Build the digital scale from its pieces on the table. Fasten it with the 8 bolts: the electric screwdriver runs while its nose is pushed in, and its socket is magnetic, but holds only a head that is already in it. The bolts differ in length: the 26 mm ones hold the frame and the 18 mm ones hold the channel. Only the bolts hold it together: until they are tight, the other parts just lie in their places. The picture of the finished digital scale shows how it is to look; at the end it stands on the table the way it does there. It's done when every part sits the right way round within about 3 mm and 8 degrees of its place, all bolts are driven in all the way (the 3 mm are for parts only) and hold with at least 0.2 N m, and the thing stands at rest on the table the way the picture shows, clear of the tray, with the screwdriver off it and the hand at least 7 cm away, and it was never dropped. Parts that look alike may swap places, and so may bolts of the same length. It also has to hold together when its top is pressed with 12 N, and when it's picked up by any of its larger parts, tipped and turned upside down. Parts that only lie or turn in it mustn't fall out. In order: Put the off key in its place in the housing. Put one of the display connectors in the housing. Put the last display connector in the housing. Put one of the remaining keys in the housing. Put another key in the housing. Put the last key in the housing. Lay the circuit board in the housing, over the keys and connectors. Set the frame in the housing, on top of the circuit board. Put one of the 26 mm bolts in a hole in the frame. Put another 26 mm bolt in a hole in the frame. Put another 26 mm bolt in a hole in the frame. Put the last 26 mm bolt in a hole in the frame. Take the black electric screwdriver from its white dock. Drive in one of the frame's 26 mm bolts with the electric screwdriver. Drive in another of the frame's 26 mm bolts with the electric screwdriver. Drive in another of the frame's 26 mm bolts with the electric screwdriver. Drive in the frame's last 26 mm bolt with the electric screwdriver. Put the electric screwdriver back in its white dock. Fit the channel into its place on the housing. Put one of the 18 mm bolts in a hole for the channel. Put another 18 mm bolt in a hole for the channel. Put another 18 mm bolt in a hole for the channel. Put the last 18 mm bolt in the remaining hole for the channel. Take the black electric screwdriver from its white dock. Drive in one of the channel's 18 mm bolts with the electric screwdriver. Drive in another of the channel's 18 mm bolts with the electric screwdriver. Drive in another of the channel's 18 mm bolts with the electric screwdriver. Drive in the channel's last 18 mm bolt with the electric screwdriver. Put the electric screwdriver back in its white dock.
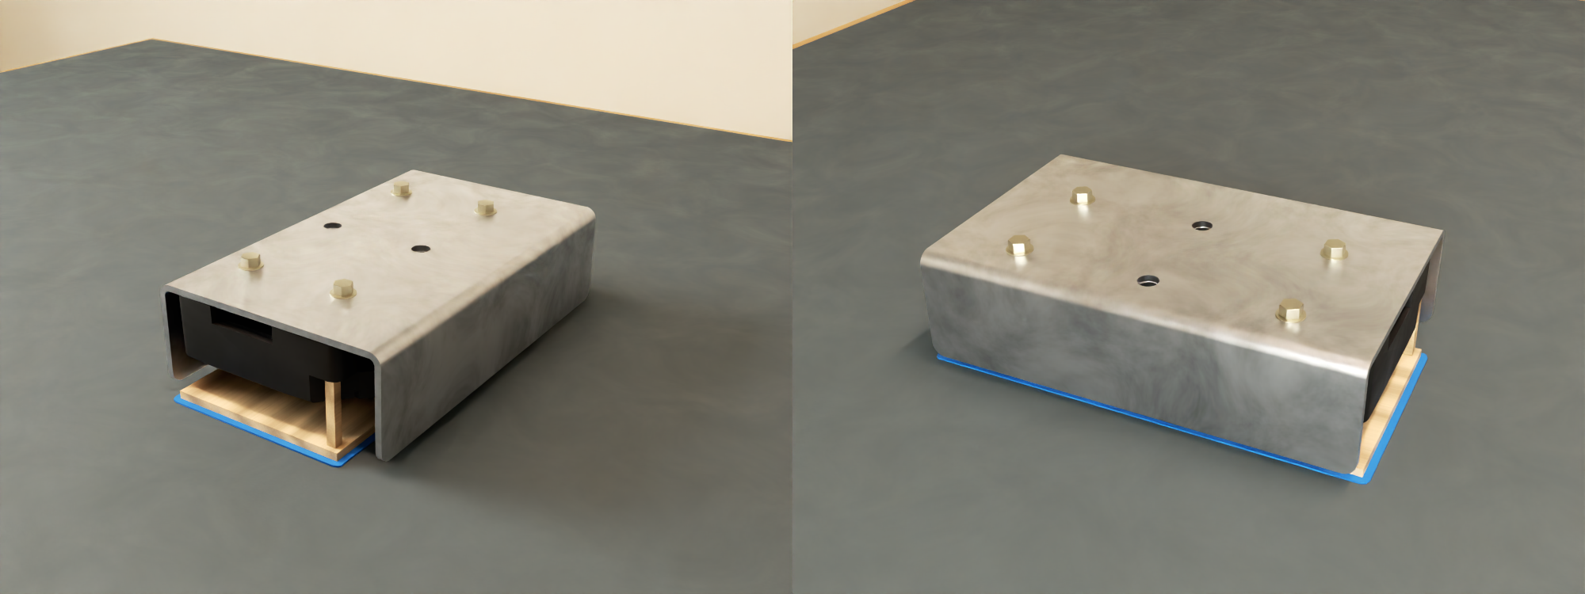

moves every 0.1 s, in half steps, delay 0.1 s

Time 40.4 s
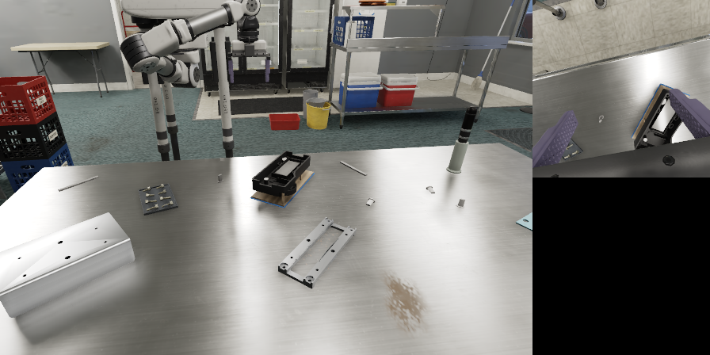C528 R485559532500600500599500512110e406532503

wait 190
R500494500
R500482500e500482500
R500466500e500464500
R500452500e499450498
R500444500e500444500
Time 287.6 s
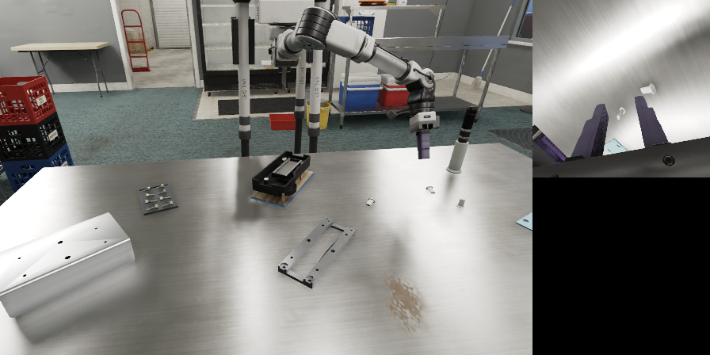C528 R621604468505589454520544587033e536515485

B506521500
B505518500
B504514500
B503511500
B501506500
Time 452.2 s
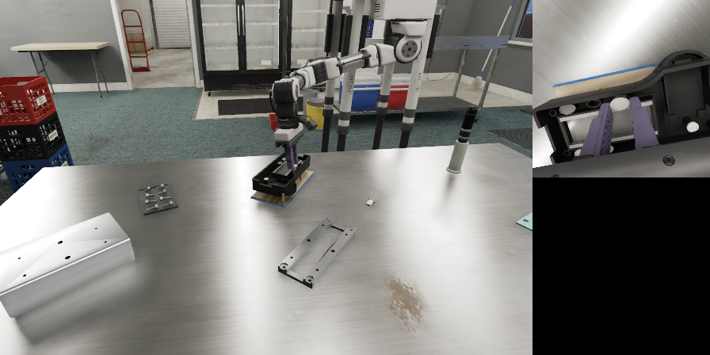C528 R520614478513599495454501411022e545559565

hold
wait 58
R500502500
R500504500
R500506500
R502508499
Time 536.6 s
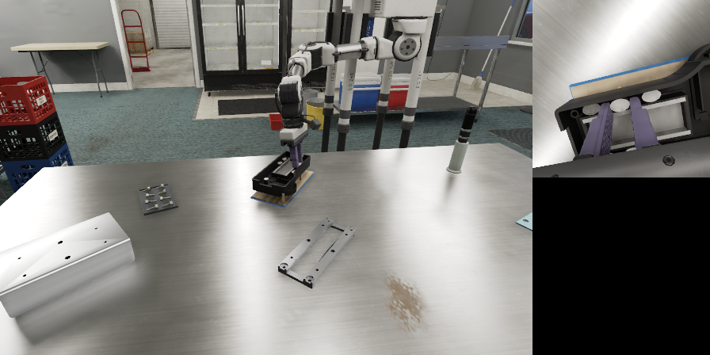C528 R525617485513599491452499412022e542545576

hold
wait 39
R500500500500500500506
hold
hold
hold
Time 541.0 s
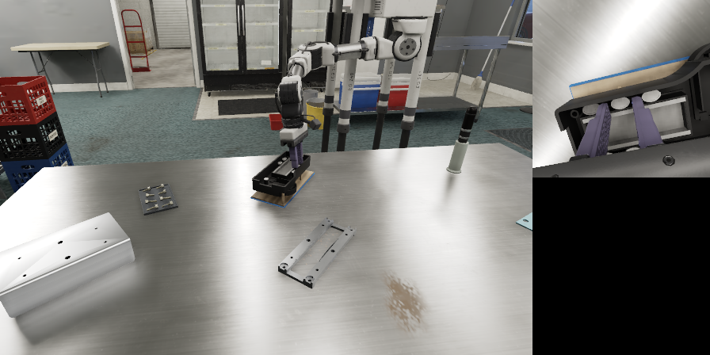C528 R525617485513599491452499412028e542545576

hold
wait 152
R500494500
R498470501500498500500
R505448497499492503500e497468504
R524436490497474504500
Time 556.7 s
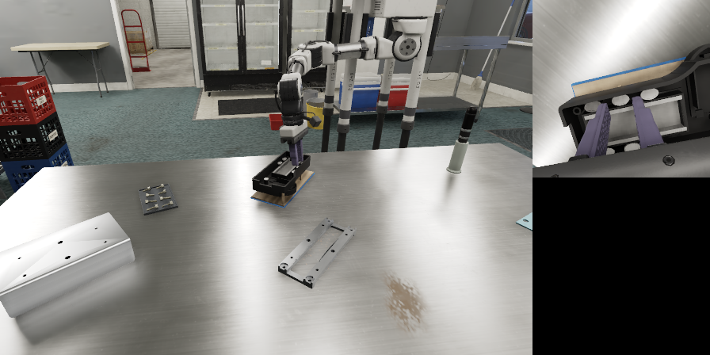C528 R525612485512599491454498411028e541542577

R552442478496454505540
R576464465494438505540e501482479
R595488457494428505540
R603500451494424505540
R605502450492422506540e505500450
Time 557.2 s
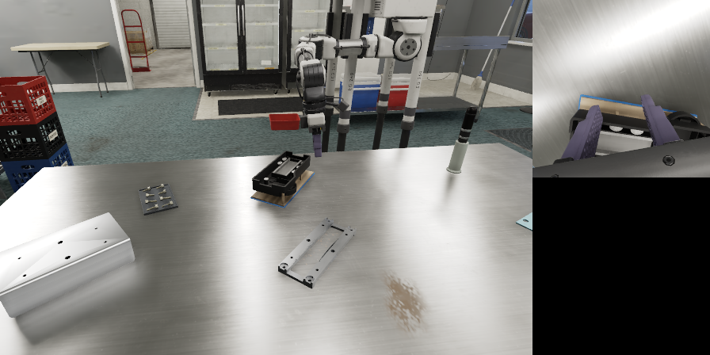C528 R545604476512599493507492401062e542538571

R601500452492422506540
R599498456494424505500
R602498454494424505500e514500436
R604502453494424505500
R605500455494424505500
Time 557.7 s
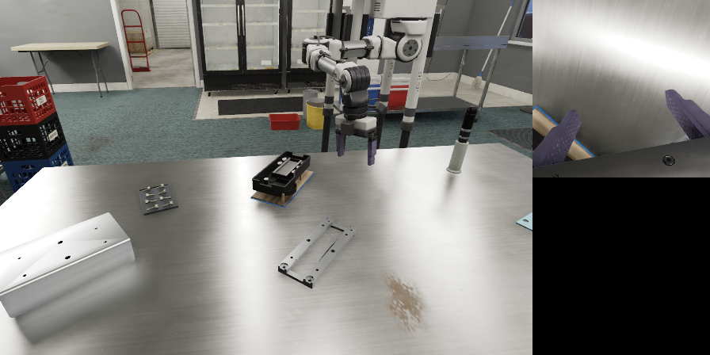C528 R572604464510599494570489429102e545538555

R603502455494424505500e524502429
R600498455495422503500
R599498456495422503500e536500425
R600496455495424503500
R600502455493424504500
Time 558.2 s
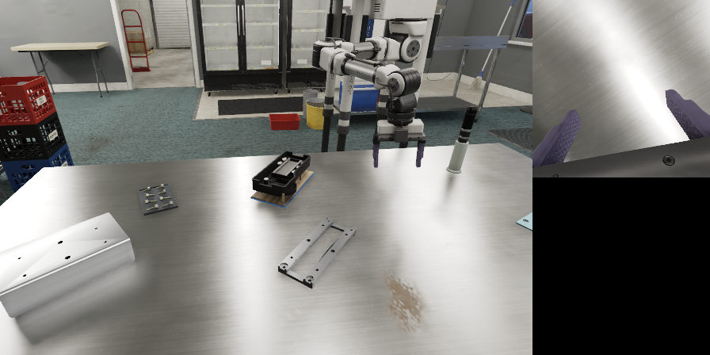C528 R598603452510599497599490491102e553538536

R603504455495424503500e551502424
R602502454495424503500
R600502455495422503500
R598506454495422503500
R599506451495422503500e574502430
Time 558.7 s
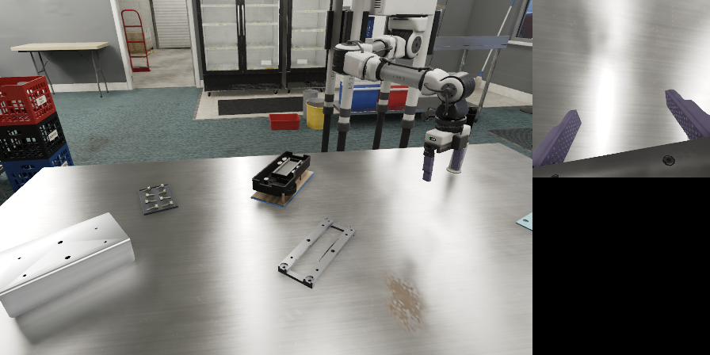C528 R624604441509600499581493558102e568540516

R603510451496422500500
R605516450496422500500
R603524451496420500500
R597530452494420501500e594512447
R591536455494422501500
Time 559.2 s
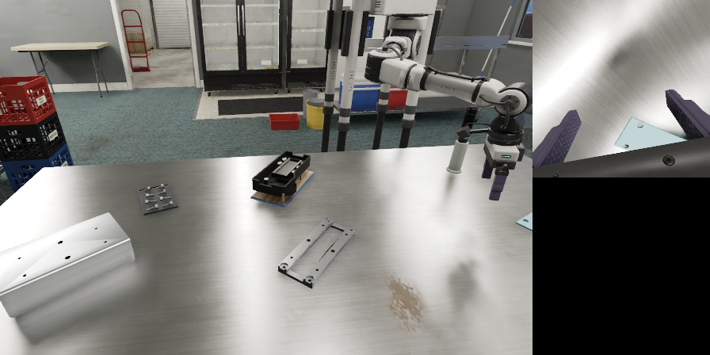C528 R650609428508600502523497597102e592543499

R588544457496424500500
R586550458497424499500
R581556460495428498500e614526477
R568554467495440498500
R544550480497462499500
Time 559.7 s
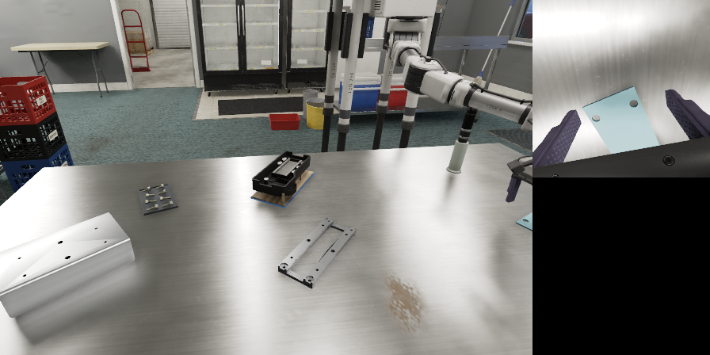C528 R672622418508600503460500592102e621549492

R522544491498480501500
R506524495
hold
hold
hold
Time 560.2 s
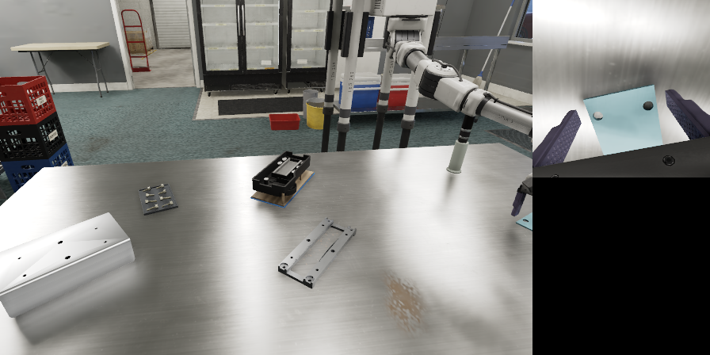C528 R675628416507600503452500588102e627552492

hold
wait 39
R500508500
R502514499
R502516499
R502512499
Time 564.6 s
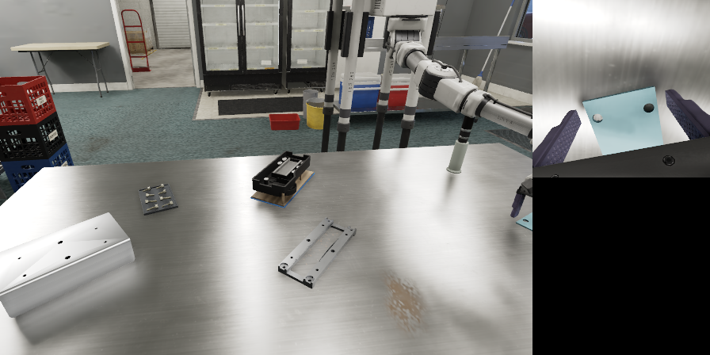C528 R675629416507600503452500588102e629553492

R500508500499500503500
R500506500499500503460
R500504500500500500460
R500502500500500500460
hold
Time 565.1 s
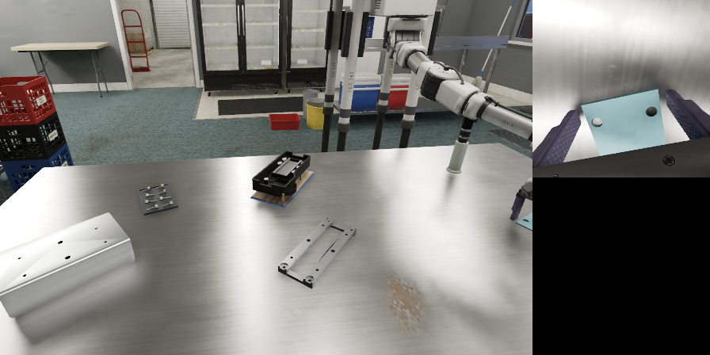C528 R675631416506600503452500588102e630554492

hold
R500502500499500498460
R502502499499500498490
R500502500500500500490
R502502499500500500490
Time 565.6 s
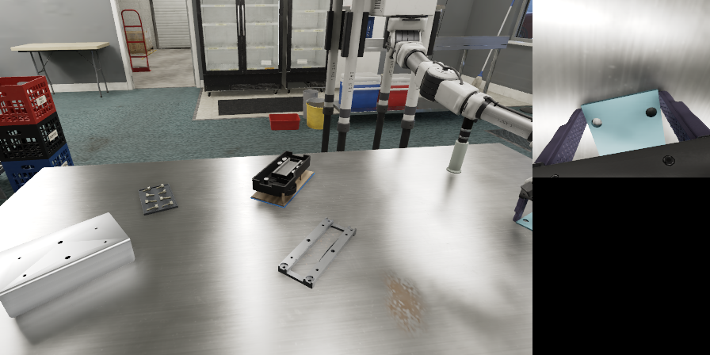C528 R675631416506600503452500588086e629554492

hold
hold
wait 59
R500498500
R499476503499504498500
R497450506500508500500
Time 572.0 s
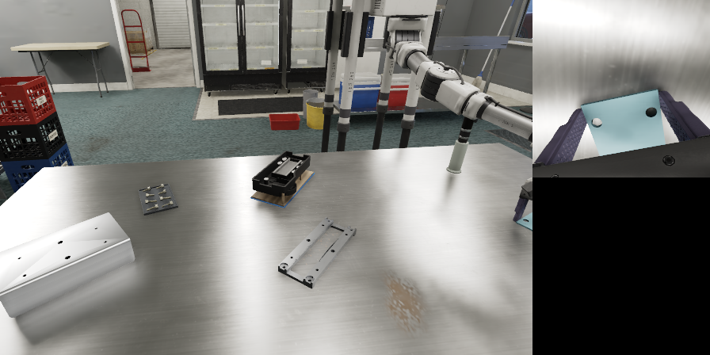C528 R675631416506600503452500588086e628553492

R497424515501522502500
R498412526504538503500e449452497
R497404538504552503500
R496404554504562503500
R498418573502568504500
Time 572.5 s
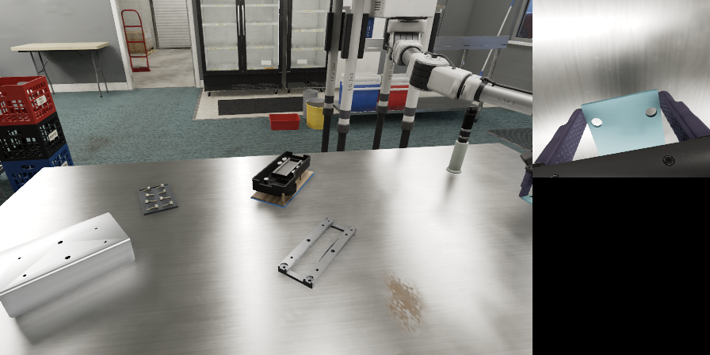C528 R674610423504600502481499598086e613542492

R498442591503570505500
R499470602503570505500e433478519
R501488606502568504500
R500504608503564501500
R500510604503562501500
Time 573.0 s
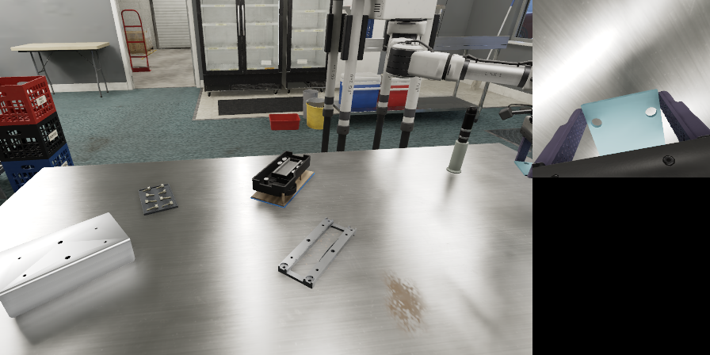C528 R674600447501600500542500591086e597538497

R498520591501552502500e464506517
R498522573501538502500
R499514541500522500500
R501506515502508499500
hold
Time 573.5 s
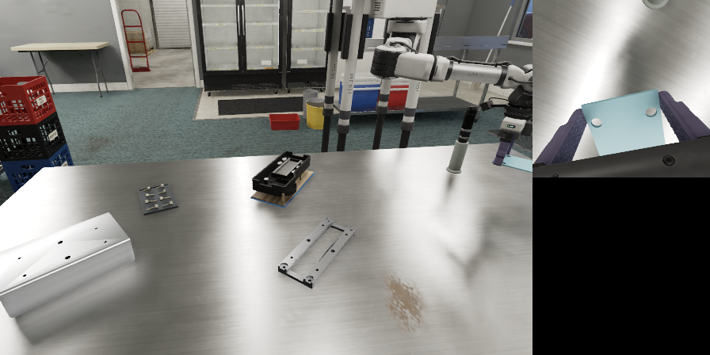C528 R673603465500600500570500571086e591539500

hold
R500500500
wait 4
B500499500
B500497500
B500494500
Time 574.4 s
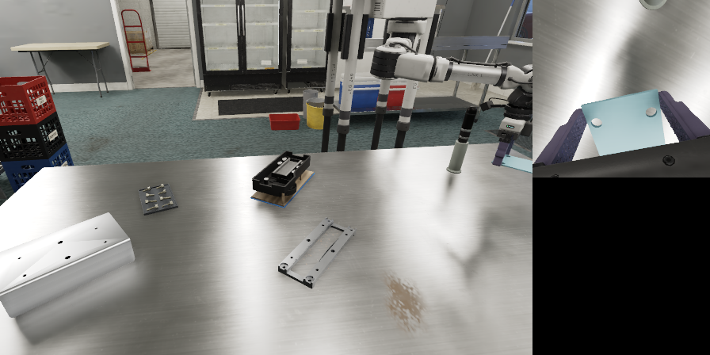C528 R673604465500600501570499571086e590539500

B500490500
B500487500
B500484500
B500481500
B500478500
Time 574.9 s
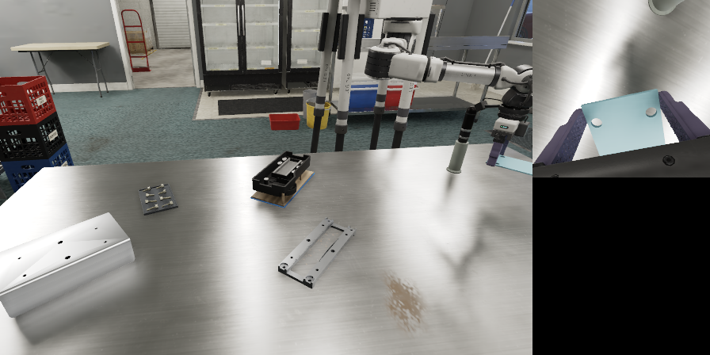C528 R667604464500600501570499571086e583539499

B500475500
B500472500
B500470501
B500468501
B500466500
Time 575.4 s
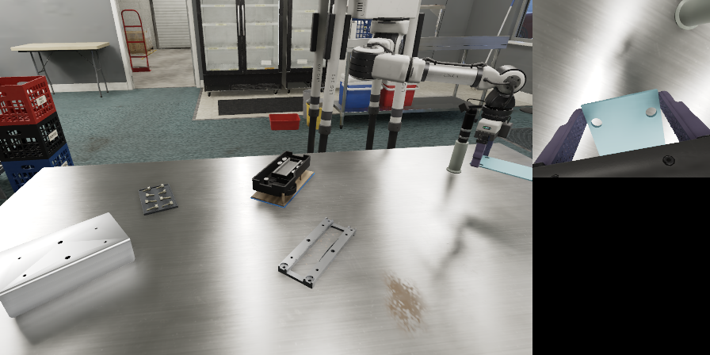C528 R653604463500600501570499571086e569539497

B500463500
B500461500
B500459500
B500458500
B500457501
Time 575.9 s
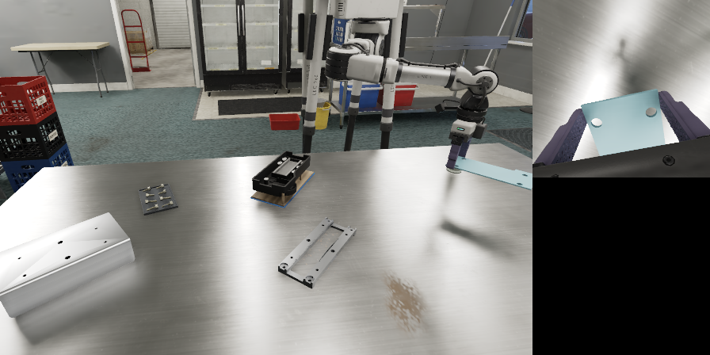C528 R634604461500600501570499571086e549539495

B500456501
B500454500
B500453500
B500453500
B500453500
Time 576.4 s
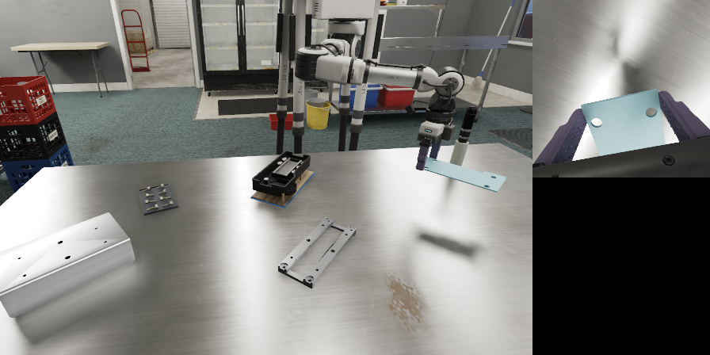C528 R611604458500600501570499571086e525539492

B500452500
B500452501
B500453501
B500453500
B500454500
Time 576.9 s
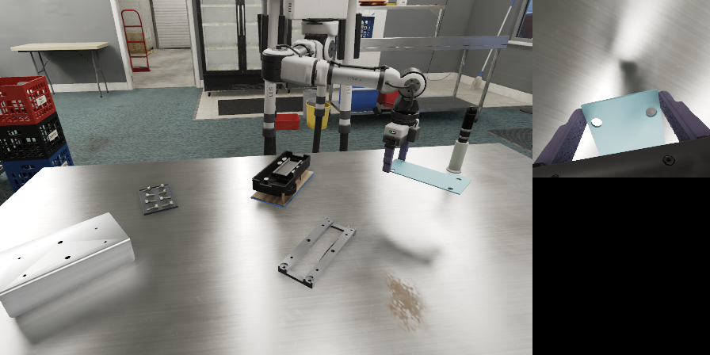C528 R586604455500600501570499571086e501539489

B500455500
B500456501
B500457500
B500459500
B500460500
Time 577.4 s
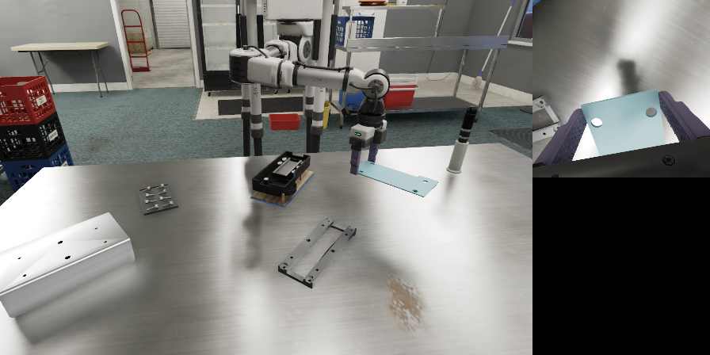C528 R563604452500600501570499572086e478539487

B500462501
B500464501
B500467500
B500469500
B500471500
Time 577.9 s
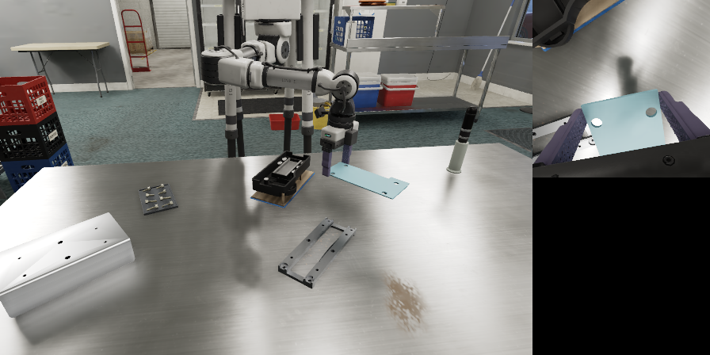C528 R545604450500600501570499572086e460539484

B500474500
B500477500
B500480500
B500482500
B500485500
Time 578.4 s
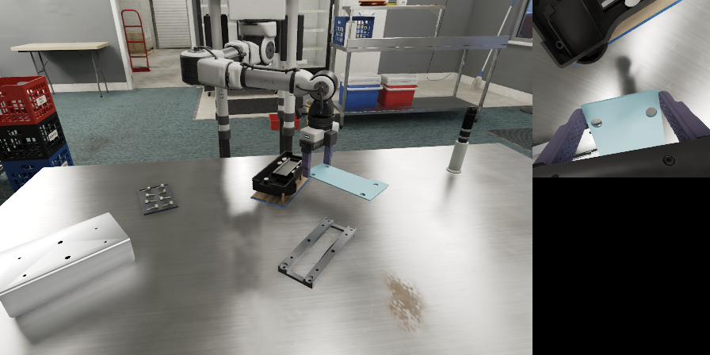C528 R533604449500600501570499572086e449539483

B500489500
B500492500
B500495500
hold
hold
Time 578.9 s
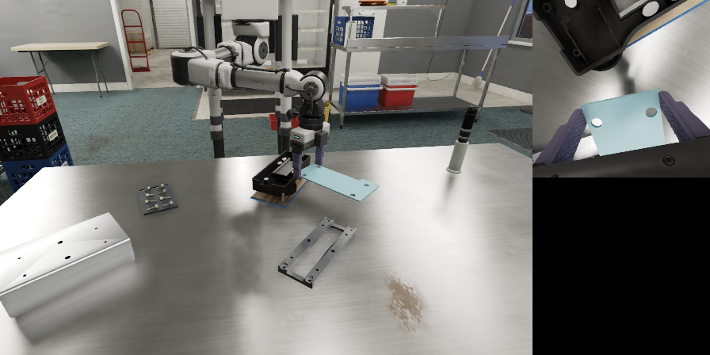C528 R528604448500600501570499572086e445539483

hold
hold
hold
hold
hold
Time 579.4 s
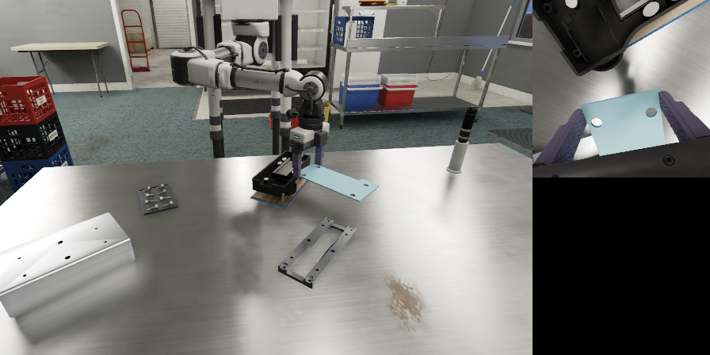C528 R528604448500600501570499572086e445539483

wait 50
R498496510500506500500
R496488531502524499500
R492482558502544499500
R490482584504562498500e465494518
R489488600506572499500
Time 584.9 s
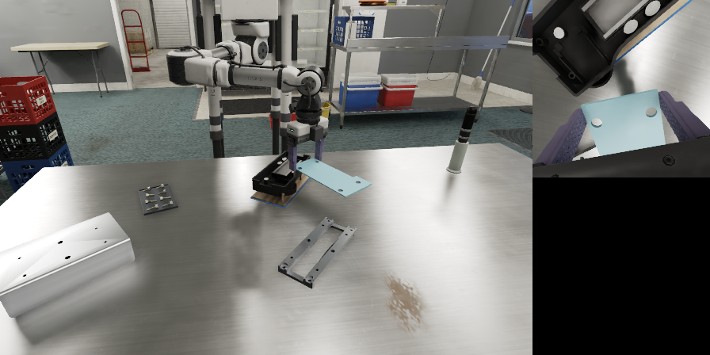C528 R527601459501600502587498549086e440539485

R489494605506576499500
R492496606507576501500
R492500606507576501500
R491502604507576501500e475504517
R491508599507574501500
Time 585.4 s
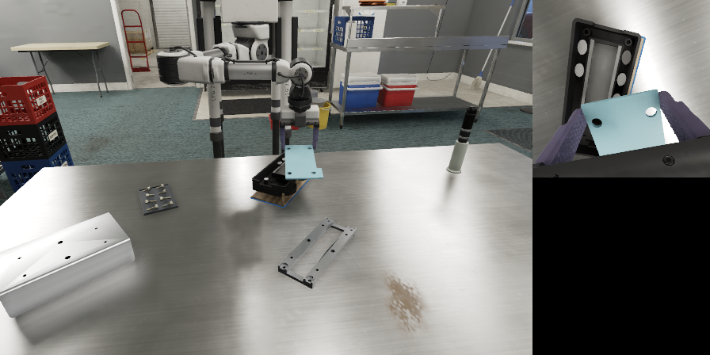C528 R524600486503600506598498482086e432540490

R491516583508564503500
R496530549505540502500
R500542518503516501500
R502538504500504500500
R500528500
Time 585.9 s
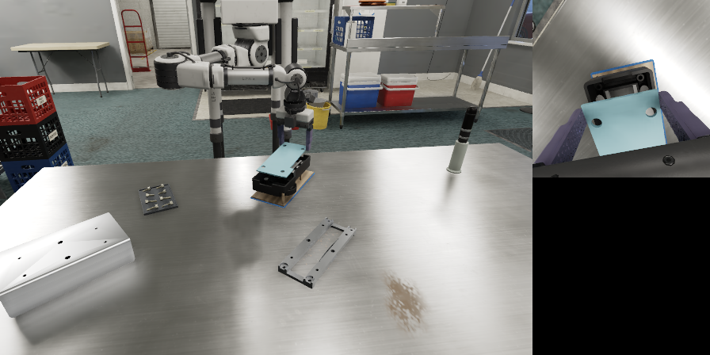C528 R523608498504599509588500453086e430545492

R500516500
R499510498
R500504500
hold
hold
